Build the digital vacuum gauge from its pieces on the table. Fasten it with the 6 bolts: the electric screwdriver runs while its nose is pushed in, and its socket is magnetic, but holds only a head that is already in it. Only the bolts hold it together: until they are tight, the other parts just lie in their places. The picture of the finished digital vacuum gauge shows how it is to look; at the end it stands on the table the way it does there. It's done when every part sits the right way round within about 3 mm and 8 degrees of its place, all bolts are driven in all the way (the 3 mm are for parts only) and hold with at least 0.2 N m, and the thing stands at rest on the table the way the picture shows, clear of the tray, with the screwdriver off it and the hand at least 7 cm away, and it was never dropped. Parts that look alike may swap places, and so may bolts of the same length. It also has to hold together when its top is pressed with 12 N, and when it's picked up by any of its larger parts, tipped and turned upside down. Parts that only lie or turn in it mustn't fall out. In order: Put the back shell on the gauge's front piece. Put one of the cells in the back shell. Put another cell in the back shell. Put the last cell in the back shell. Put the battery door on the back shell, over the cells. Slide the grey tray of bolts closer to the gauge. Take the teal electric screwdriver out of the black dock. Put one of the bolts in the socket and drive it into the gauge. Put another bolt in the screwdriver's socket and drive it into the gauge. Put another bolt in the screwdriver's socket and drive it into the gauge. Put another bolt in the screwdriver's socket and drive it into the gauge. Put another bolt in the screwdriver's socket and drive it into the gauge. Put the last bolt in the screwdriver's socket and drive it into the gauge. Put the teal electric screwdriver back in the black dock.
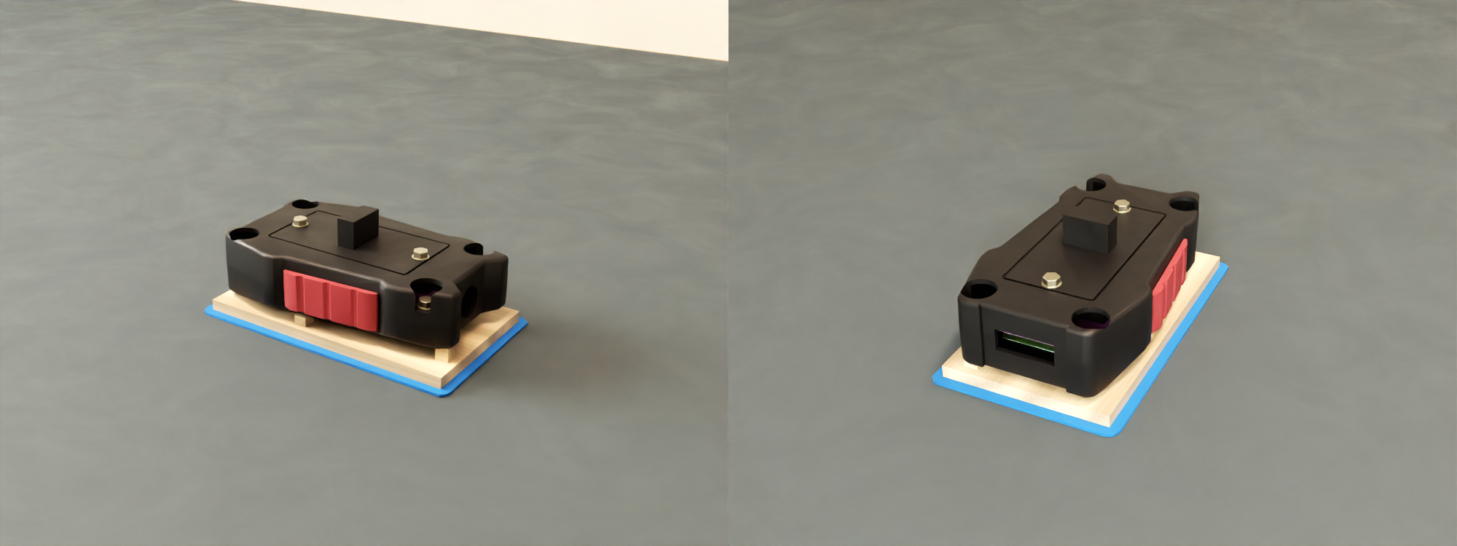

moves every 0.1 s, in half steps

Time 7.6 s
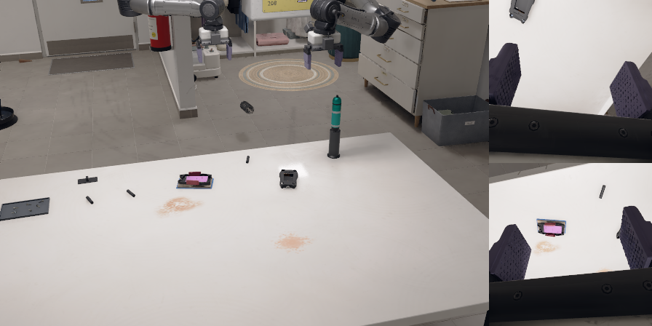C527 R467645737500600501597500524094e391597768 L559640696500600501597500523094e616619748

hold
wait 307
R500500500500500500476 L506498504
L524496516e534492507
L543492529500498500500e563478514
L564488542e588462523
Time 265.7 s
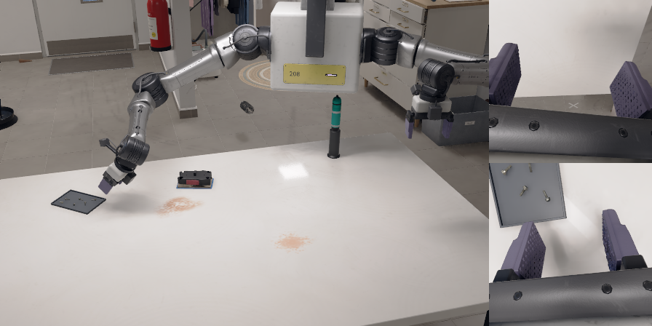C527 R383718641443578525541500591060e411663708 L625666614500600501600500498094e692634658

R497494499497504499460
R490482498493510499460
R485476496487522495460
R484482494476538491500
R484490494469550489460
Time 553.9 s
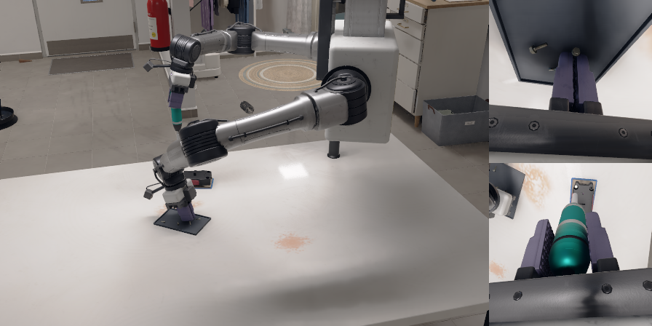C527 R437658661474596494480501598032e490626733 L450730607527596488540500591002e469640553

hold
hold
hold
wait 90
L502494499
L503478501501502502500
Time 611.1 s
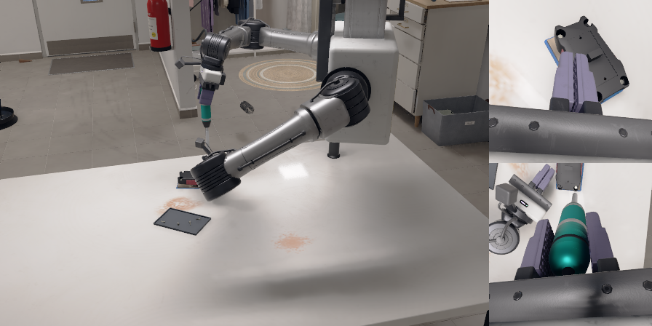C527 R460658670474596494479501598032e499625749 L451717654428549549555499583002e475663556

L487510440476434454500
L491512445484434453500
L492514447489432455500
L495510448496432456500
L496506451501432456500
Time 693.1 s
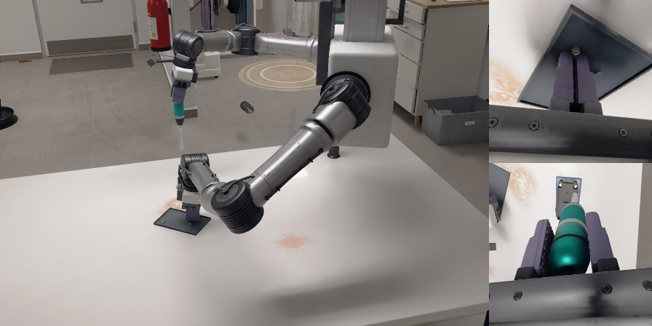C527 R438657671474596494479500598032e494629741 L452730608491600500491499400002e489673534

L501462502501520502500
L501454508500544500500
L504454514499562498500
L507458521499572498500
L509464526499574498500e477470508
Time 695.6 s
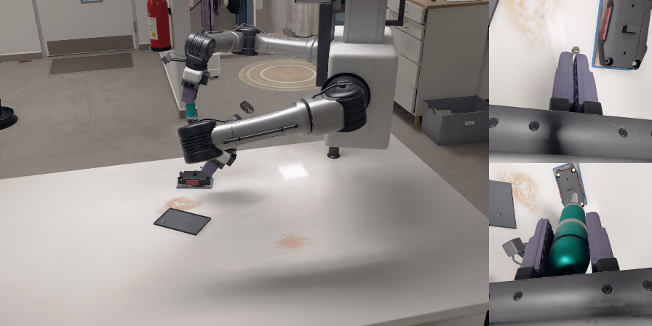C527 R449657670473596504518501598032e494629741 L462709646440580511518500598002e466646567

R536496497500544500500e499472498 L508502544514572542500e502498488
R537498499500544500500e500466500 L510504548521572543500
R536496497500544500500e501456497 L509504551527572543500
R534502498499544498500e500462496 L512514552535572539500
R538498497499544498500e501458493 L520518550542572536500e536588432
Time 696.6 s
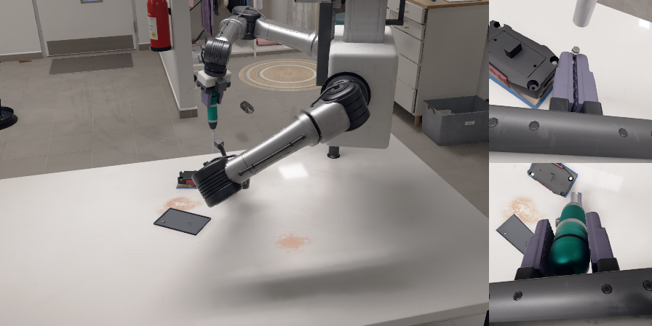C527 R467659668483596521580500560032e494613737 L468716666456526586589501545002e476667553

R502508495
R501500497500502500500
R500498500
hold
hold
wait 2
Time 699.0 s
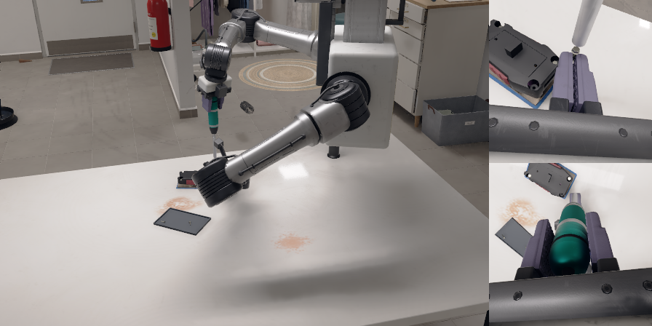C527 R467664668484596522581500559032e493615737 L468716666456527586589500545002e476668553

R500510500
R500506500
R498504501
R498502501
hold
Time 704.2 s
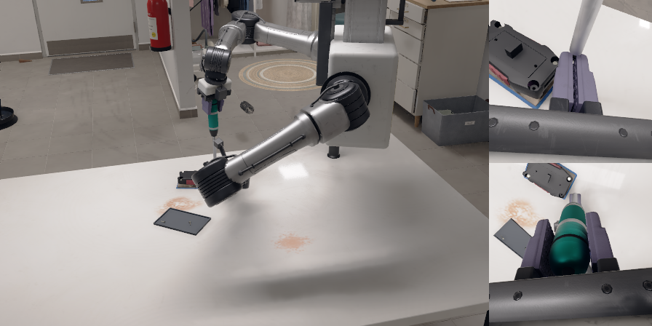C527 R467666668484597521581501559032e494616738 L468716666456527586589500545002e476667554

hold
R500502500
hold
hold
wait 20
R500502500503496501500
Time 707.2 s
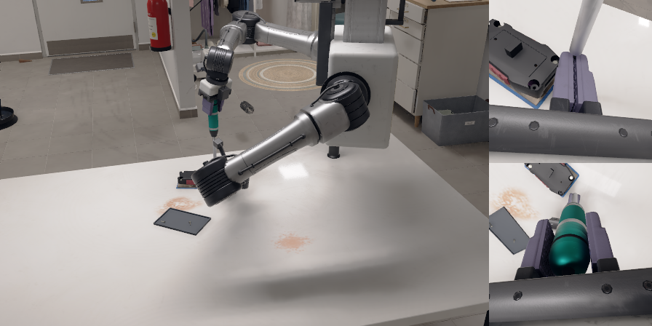C527 R467666668480596517567501574032e494617739 L468716666457527586590500544001e476667553

R498500501503476501500e504494505
R500500500503476501500
R500500500503476501500
R500498500503476501500
R498498501502478499500 L500498500
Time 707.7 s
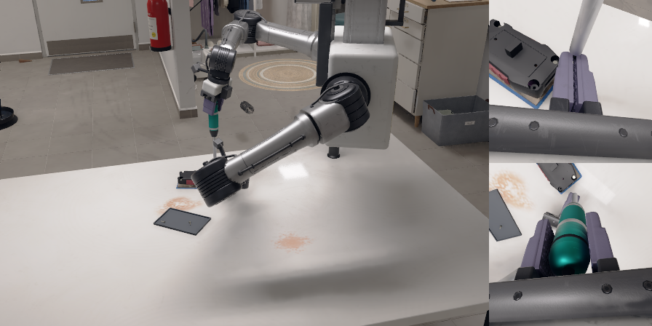C527 R467666668476596512549501587032e495617741 L468716666457527586590500545001e476667553

R498500501502478499500
R498500501502476499500
R500500500503476501500
R500500500503476501500
R499500498502476499500
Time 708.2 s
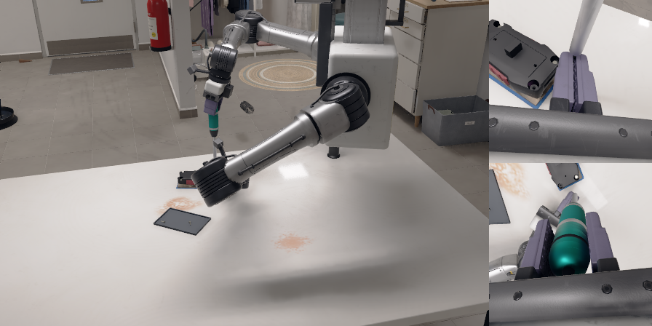C527 R466666667474596507529501596032e496617743 L468716666457527586590500545002e476667553

R497500499502478499500
R500498500502478499500
R500500500501476502500
R500500500503476501500e505496507
R499500498502476499500
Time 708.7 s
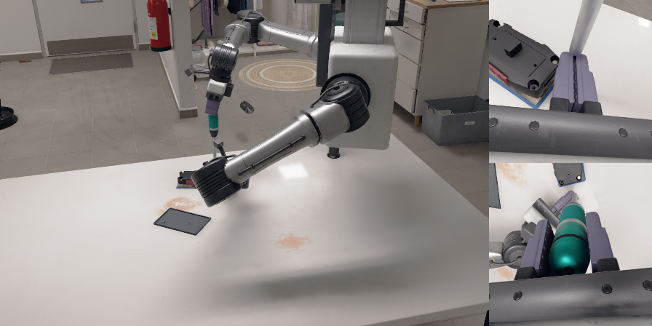C527 R466666667473596502507500600032e498618745 L468716666457527586590500545001e476667553

R497498499502476499500
R500498500500476500500
R500500500501476502500
R500500500503476501500
R500500500502478499500
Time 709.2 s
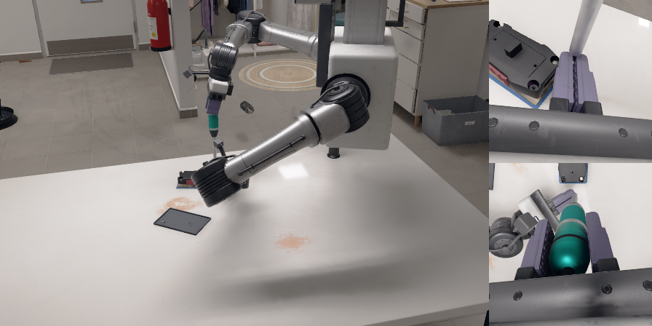C527 R466666667473596495485501599032e499619747 L468716666457527586590500545002e476667553

R498500501500486500500
R501500502502500499500
R501500502503512501500
R500500500503516501500
R498500501502518499500
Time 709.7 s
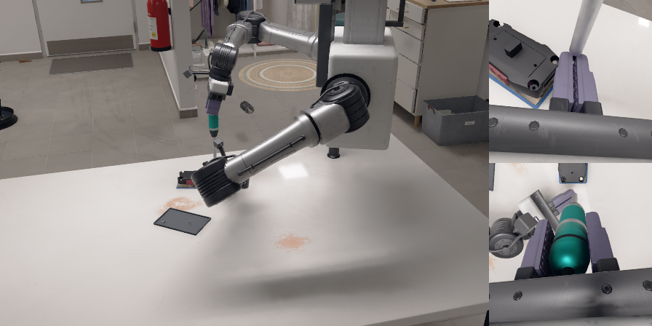C527 R466666667473596497490500599032e499619747 L468716666457527586590500544002e476667553

R499500503502520499500
hold
R503500501503494501500
R502500499502488499500
hold
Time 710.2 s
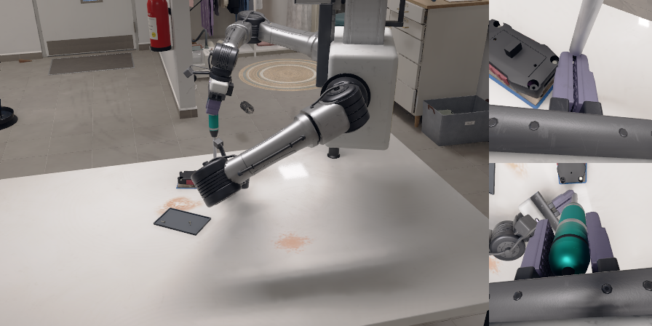C527 R466666667473596497492500600032e499619747 L469716666457527586590500544002e476667553

hold
hold
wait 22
R498500501502504499500
R498500501500514500500
R498500501500520500500
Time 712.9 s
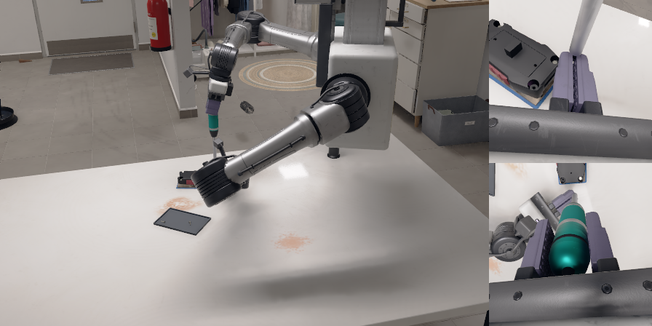C527 R466666667473596498496501600032e498619746 L468716666457527586590500545002e476667553

R498500501502522499500
R498500501502524499500
R498500501500524500500
R500498500501524502500
R500498500500524500500
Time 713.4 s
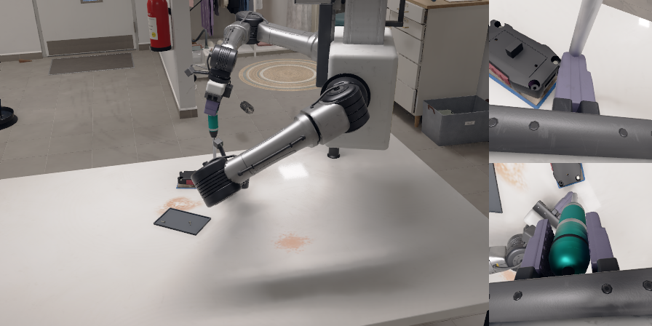C527 R466666667474596505518500598032e497618744 L468716666457527586590500545000e476667553

R500498500500524500500
R501498502500524500500
R501496502500524500500
R501498502500524500500
R500498500500524500500
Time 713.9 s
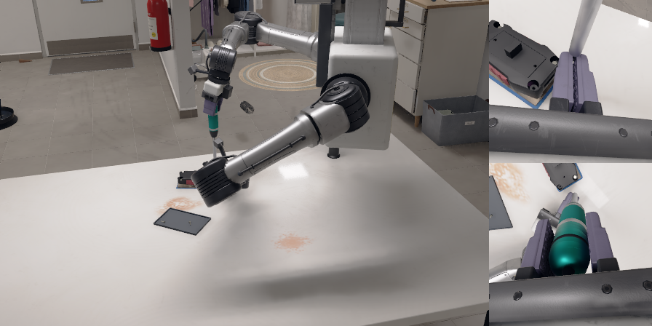C527 R466666667475596510539500592032e496618742 L468716666457527586590500544001e476667553

R500498500500524500500
R501496502500522500500
R501498502499522498500
R500498500500500500500
hold
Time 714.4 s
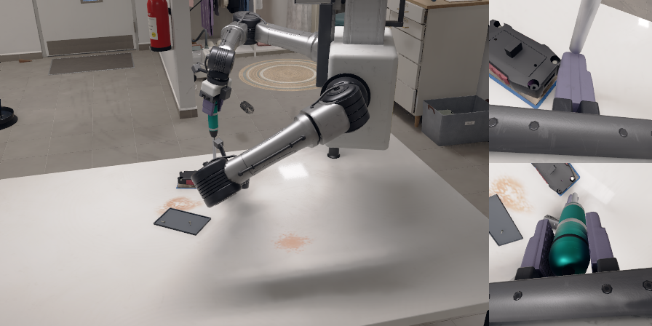C527 R466666668477596515553500585032e495618740 L468716666457527586590500545000e476667553

hold
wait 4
L500500500500500500514
L500500500500500500511
hold
hold
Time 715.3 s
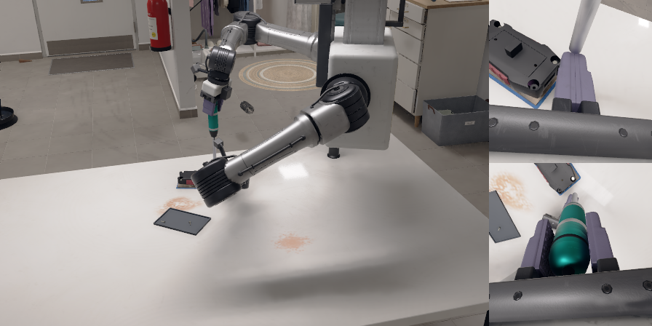C527 R466666668476596514551500586032e495618740 L468716666457527586590500545003e476667553

hold
hold
hold
hold
hold
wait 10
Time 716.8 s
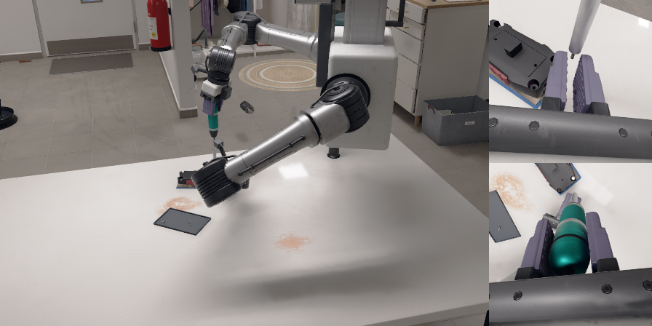C527 R466666668476596514551500586032e495618740 L468716666457527586590500545011e476667553

hold
hold
hold
hold
hold
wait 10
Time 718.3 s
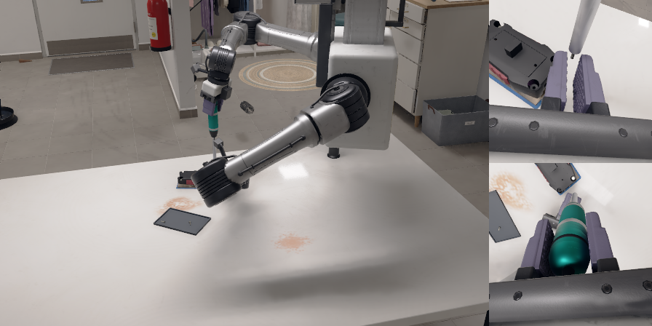C527 R466666668476596514551500586032e495618740 L468716666457527586590500545011e476667553

hold
hold
hold
hold
hold
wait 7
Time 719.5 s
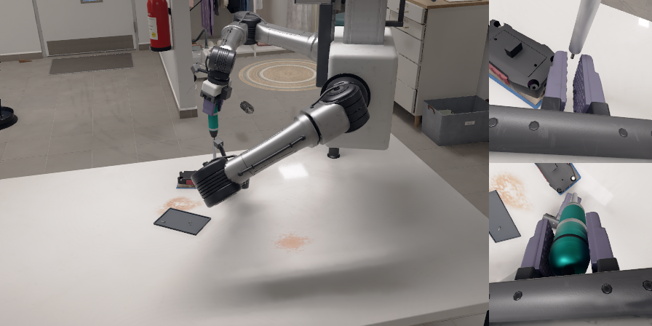C527 R466666668476596514551500586032e495618740 L468716666457527586590500545011e476667553

hold
hold
hold
hold
hold
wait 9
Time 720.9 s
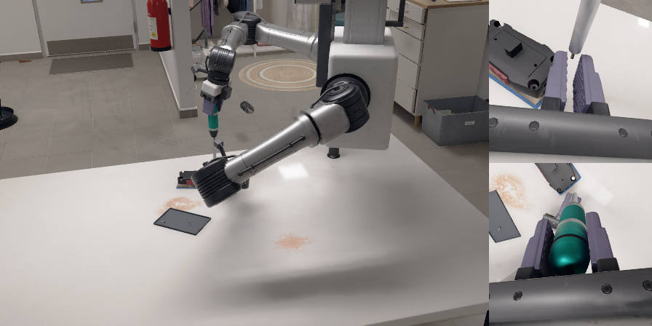C527 R466666668476596514551500586032e495618740 L468716666457527586590500545011e476667553

hold
hold
hold
hold
hold
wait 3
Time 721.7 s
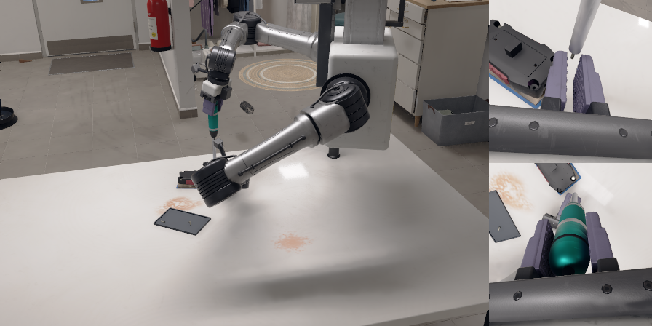C527 R466666668476596514551500586032e495618740 L468716666457527586590500545011e476667553

hold
hold
hold
hold
hold
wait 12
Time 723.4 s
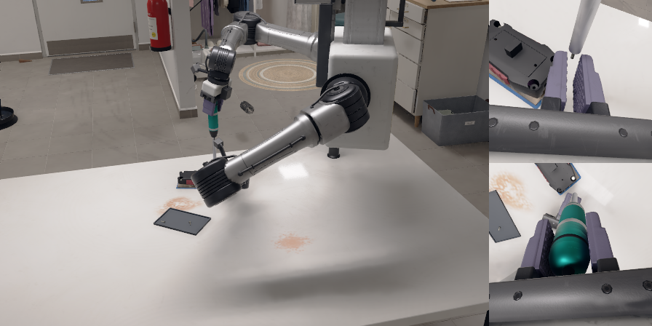C527 R466666668476596514551500586032e495618740 L468716666457527586590500545011e476667553

hold
hold
hold
hold
hold
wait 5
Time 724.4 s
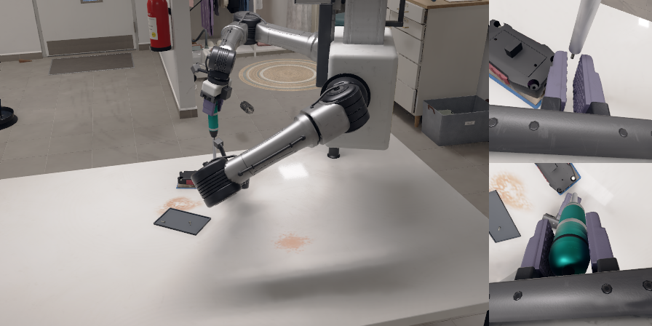C527 R466666668476596514551500586032e495618740 L468716666457527586590500545011e476667553

hold
hold
hold
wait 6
R498492501
R499486503
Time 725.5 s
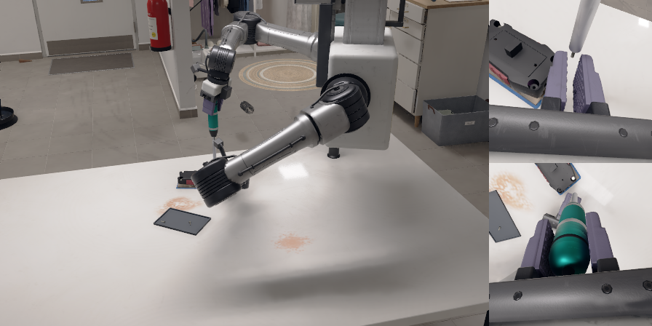C527 R466665668476596514551500586032e495618740 L469716666457527586590500545011e476667553

R498474505
R497464508 L500500500500500500495
R496468506 L499498487
L499494468503500501500
R500496500 L483490461
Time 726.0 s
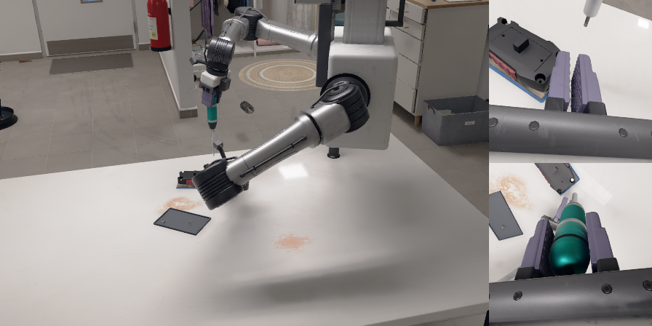C527 R466660669476596514551500586032e496614741 L468715662457526586589500545003e477667550

L457488471503500503500
R496500495500494500500 L433490492505500502500
R488506488500484500500 L426500506505500502500
R483512481500474500500 L439510511503500503500
R483514477500466500500 L459520507503500501500
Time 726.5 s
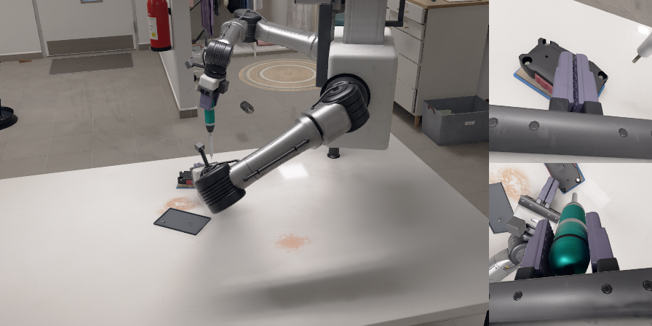C527 R463662666475596511538500592032e495616740 L452715661456522587590501545002e479668547

R483516477500462500500 L479520502
R485518476498462501500 L490516498e504510505
R487518480498462501500 L497512497
R489520485499460498500 L499510498
R493526490499460498500 L501508502
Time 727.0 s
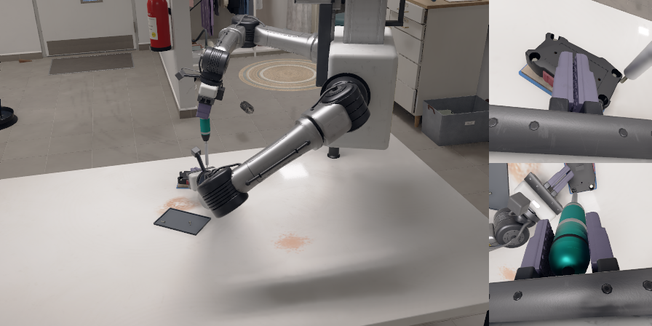C527 R460667660473596500502500600032e494620739 L450719660456521587590500545002e480671547

R498530494500462500500 L501508502
R501530497500468500500 L501510502
R504524498500474500500
R502514499500484500500
hold
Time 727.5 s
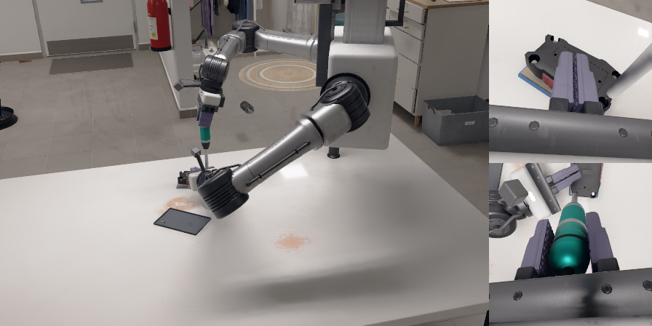C527 R459674660474596494479500598032e494625741 L450719661456521588589500545002e481672548

hold
hold
hold
hold
hold
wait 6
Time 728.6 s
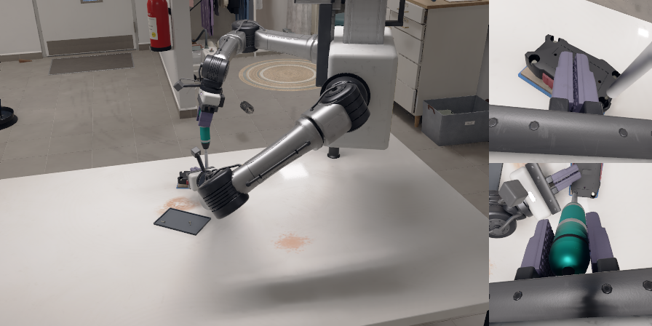C527 R459674660474596494480500598032e494625741 L450719661456520588589500545002e481672548

hold
hold
hold
hold
hold
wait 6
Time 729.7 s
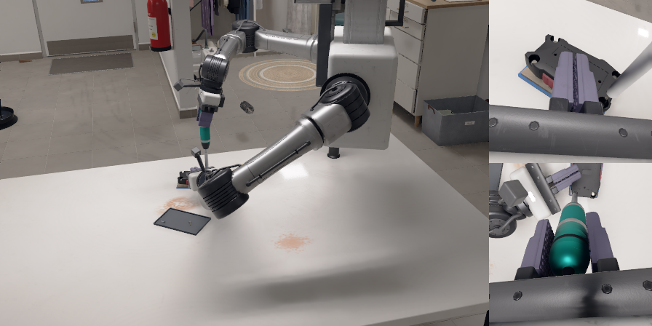C527 R459674660474596494480500598032e494625741 L450719661456521588589500545002e481672548

hold
hold
hold
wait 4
R502502499
R501512497
